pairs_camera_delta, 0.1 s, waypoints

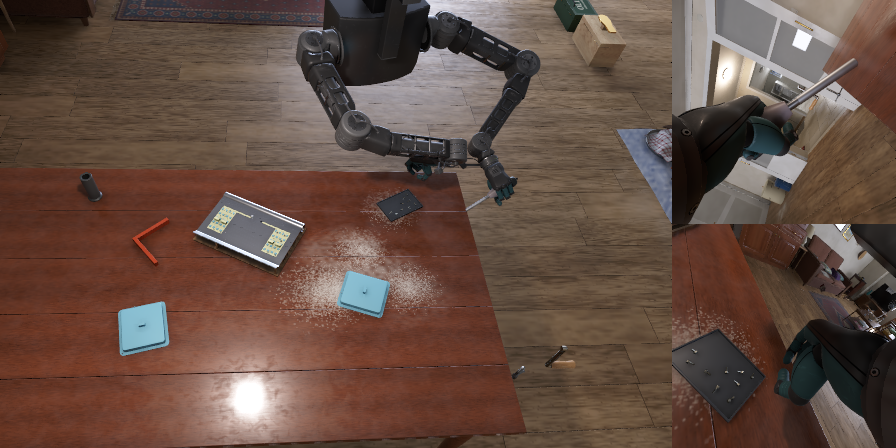R 292 -174 1818, -8 60 80, -73 -58 36, 3, tips 17 34 107, 18 60 108, 7 44 74, -10 40 66. L 593 -75 1737, 49 79 38, -4 -41 91, 0, tips 36 -63 103, 19 -35 71, 6 -34 71, -9 -30 65. Base. Camera 1419, 8 -59 -80

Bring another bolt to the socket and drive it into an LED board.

R: position x=+1 y=-6 z=-14 rotation rx=-0.3 ry=-0.1 rz=+0.1 grip=+1 thumb thumb_x=+0 thumb_y=+1 thumb_z=+0 index index_x=+0 index_y=+0 index_z=+0 middle middle_x=+0 middle_y=+0 middle_z=+0 ring ring_x=+0 ring_y=+0 ring_z=-1 | L: position x=+0 y=+0 z=-1 rotation rx=+0.3 ry=+0.0 rz=+0.2 thumb thumb_x=-1 thumb_y=-1 thumb_z=+0 index index_x=+1 index_y=-10 index_z=-14 middle middle_x=+0 middle_y=-13 middle_z=-11 ring ring_x=-1 ring_y=-12 ring_z=-14 | base forward=+0 left=+0 turn_left=+0.0
